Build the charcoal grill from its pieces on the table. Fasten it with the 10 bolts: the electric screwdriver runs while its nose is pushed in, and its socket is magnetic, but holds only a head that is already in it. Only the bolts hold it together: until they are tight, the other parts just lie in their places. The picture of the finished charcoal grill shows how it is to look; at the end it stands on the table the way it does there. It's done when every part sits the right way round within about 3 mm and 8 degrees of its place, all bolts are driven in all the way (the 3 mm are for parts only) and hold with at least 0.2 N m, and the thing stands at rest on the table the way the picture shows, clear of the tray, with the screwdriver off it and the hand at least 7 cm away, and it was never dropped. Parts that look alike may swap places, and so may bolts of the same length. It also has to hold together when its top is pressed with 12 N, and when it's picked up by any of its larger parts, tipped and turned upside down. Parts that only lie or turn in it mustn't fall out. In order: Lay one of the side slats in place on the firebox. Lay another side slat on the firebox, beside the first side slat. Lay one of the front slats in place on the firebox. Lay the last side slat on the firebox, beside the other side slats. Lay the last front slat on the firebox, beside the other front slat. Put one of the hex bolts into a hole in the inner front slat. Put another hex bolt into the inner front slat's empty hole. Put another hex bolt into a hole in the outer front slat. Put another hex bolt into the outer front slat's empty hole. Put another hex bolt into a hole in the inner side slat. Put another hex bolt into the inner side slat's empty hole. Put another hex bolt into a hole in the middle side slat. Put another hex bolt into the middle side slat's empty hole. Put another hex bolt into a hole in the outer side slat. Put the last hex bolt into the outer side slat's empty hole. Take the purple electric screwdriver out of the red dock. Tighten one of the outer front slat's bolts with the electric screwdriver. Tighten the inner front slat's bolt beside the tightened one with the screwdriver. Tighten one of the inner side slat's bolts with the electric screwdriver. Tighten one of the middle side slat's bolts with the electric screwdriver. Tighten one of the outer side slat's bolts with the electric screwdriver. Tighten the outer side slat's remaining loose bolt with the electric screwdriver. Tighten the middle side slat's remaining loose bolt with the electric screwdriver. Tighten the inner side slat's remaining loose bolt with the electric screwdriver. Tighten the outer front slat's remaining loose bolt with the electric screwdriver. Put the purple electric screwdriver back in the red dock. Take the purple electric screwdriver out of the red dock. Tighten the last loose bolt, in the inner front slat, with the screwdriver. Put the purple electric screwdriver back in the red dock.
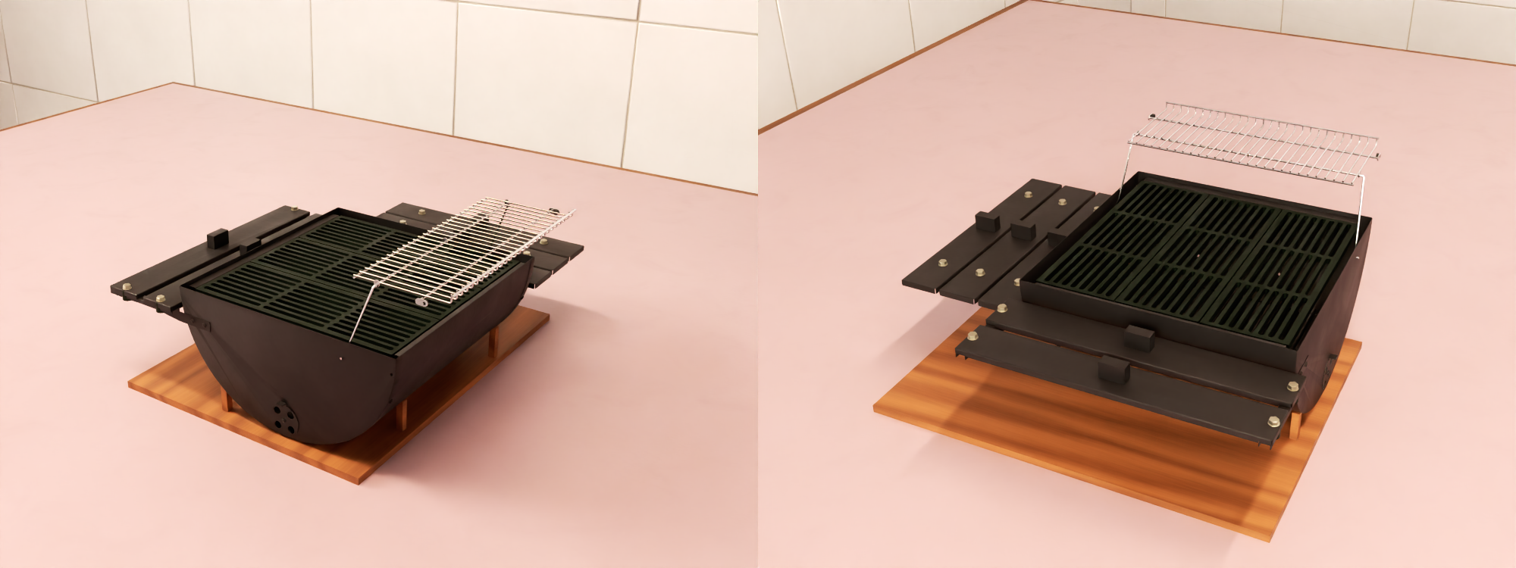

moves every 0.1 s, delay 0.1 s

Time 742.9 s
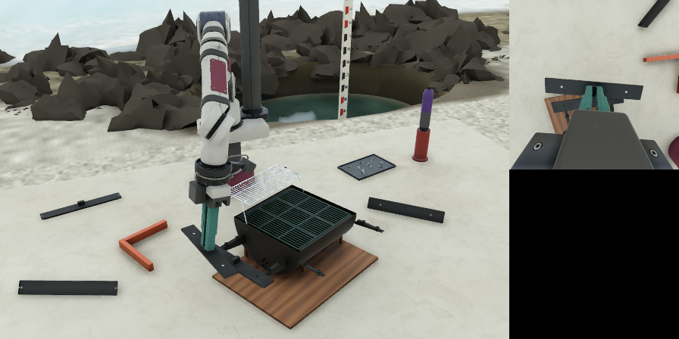C528 R476658472488599491446501584007

R533507517501487499500
R525516512501490499500
R516521508501494499500
R509522504500497499500
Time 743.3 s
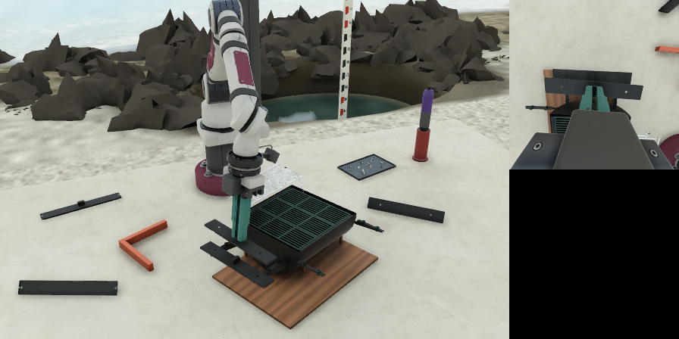C528 R490661480490599490431501573007

R504520502
R502513501
R500505501500500500500
hold
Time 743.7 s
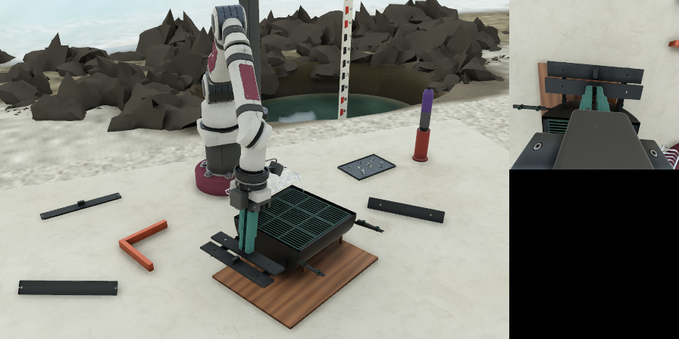C528 R492669481491599489430501571007

hold
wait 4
R501501500
R501502501
R500503501
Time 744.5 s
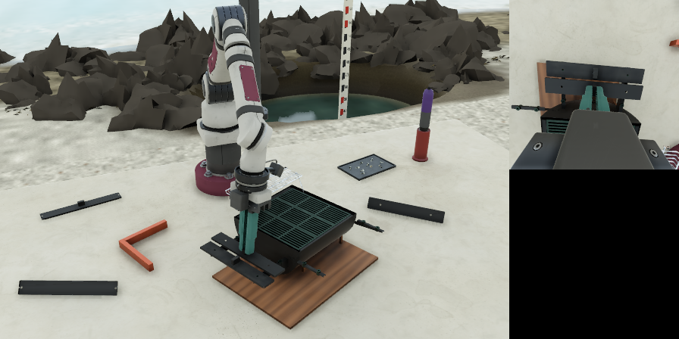C528 R492669481491599490430501571007

R500504500
hold
R500502500
R500502500
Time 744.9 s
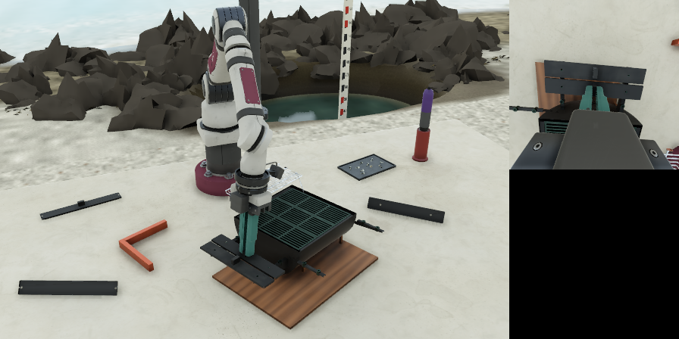C528 R492671481491599490430501571007

R501502499
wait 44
R500501500500500500514
R500501500500500500508
hold
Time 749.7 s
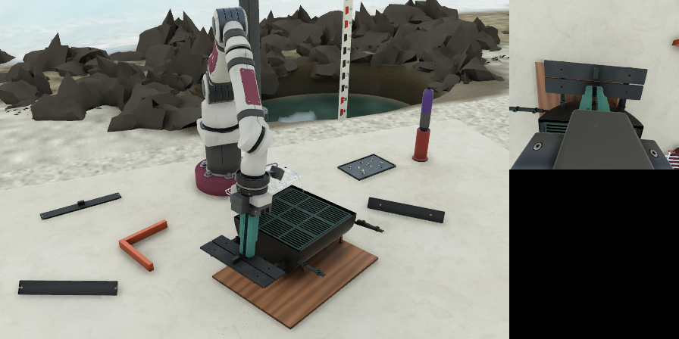C528 R493671481491599489430501571007

hold
R499495500
R497486500
R489482500500503500500
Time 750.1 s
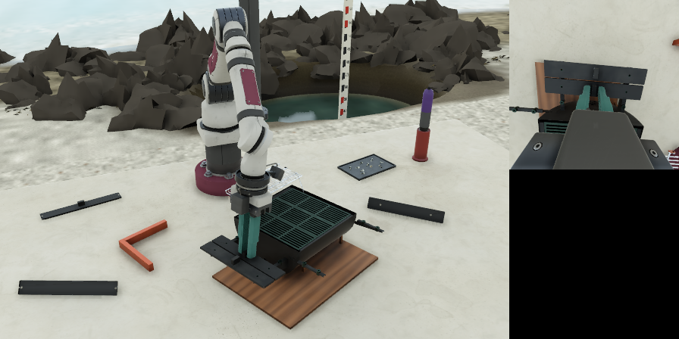C528 R492671481491599490430501571015

R476485500500507501500
R463490499500510502500
R453495499500513502500
R449499498499514502503
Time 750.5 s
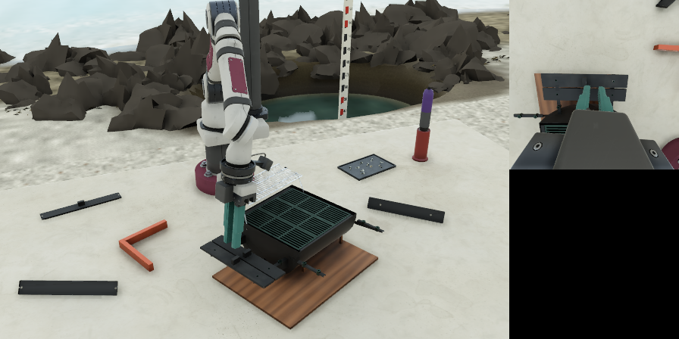C528 R483664481489599490436501577015

R448502499499514502500
R447505499499514503500
R447506499500514503500
R448507499500514503500
